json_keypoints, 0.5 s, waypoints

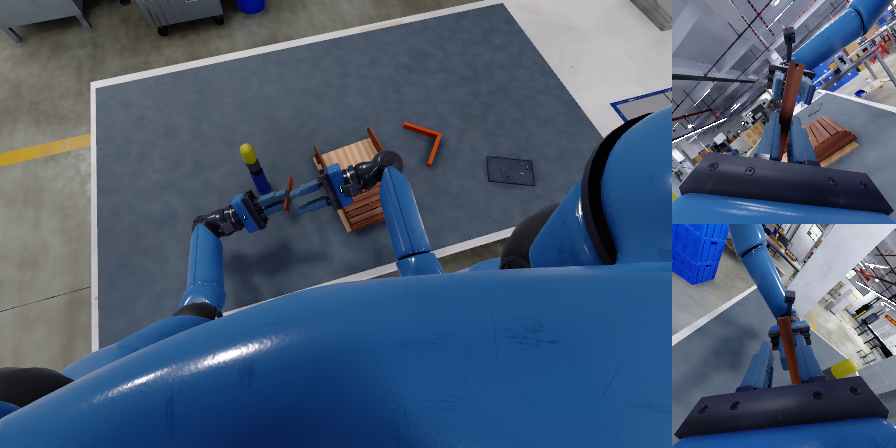R 420 -22 211, 0 97 -26, 65 20 74, 33. L 454 10 181, 0 -97 25, -64 -19 -74, 15. Base. Camera 84 -16 880, 35 -10 -93, -28 -96 0
{"right": {"points": [419.9, -137.5, 242.3, 402.5, -27.0, 191.6, 436.8, -16.4, 230.5]}, "left": {"points": [454.1, 126.1, 151.0, 443.1, 6.4, 167.8, 465.8, 13.3, 194.0]}, "base": [0.0, 0.0, 0.000]}

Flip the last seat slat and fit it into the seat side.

{"right": {"points": [426.3, -118.4, 240.7, 408.4, -7.7, 190.6, 441.8, 2.9, 229.4]}, "left": {"points": [454.2, 126.2, 151.0, 445.5, 7.2, 170.4, 463.6, 12.7, 191.4]}}
